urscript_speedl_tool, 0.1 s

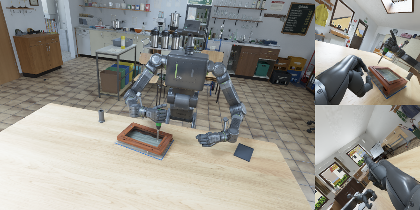R 111 503 920, 99 -4 16, 15 -22 -96, 0, tips 65 95 79, 23 36 65, 5 32 60, -11 30 59, -28 35 68. L 280 669 928, -87 34 35, 46 32 83, 4, tips 18 -33 106, 18 -61 107, 6 -43 74, -10 -41 66, -21 -39 59. Base. Camera 779, 3 45 89, 100 -7 0

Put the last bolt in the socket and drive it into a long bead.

speedl(in_tool([-0.059, 0.014, -0.061, -0.01, 0.04, 0.10]), a=5) # right
rq_move(255) # right
set_thumb([0.000, 0.000, 0.000]) # right
set_index([0.000, 0.000, 0.000]) # right
set_middle([0.000, 0.000, 0.000]) # right
set_ring([0.000, 0.000, 0.000]) # right
set_little([0.000, 0.000, 0.000]) # right
speedl(in_tool([0.000, 0.000, 0.000, 0.00, 0.00, 0.00]), a=5) # left
rq_move(243) # left
set_thumb([0.000, 0.000, 0.000]) # left
set_index([0.000, 0.000, 0.000]) # left
set_middle([0.000, 0.000, 0.000]) # left
set_ring([0.000, 0.000, 0.000]) # left
set_little([0.000, 0.000, 0.000]) # left
set_base([0.000, 0.000, 0.00])
